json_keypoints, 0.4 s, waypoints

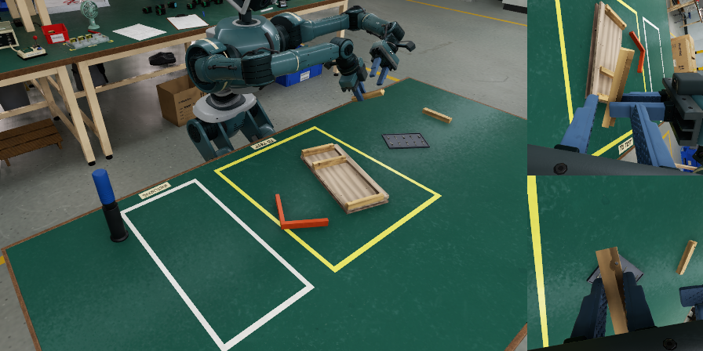R 467 106 940, 20 47 -86, -24 87 42, 18. L 481 176 984, 22 -84 -50, -42 -55 72, 36. Base. Camera 1057 -1053 1535, -54 59 -60, 75 67 -1
{"right": {"points": [443.0, 49.2, 1043.0, 471.9, 89.2, 932.0, 463.0, 122.3, 948.1]}, "left": {"points": [453.8, 276.0, 1043.9, 468.8, 160.4, 1004.0, 492.3, 190.7, 963.8]}, "base": [0.0, 0.0, 0.000]}

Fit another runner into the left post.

{"right": {"points": [492.0, -14.7, 1030.7, 510.5, 26.0, 918.8, 517.7, 43.0, 928.1]}, "left": {"points": [449.8, 295.6, 1056.0, 464.4, 180.2, 1015.7, 488.1, 210.5, 975.6]}, "base": [0.1, 0.0, 0.000]}
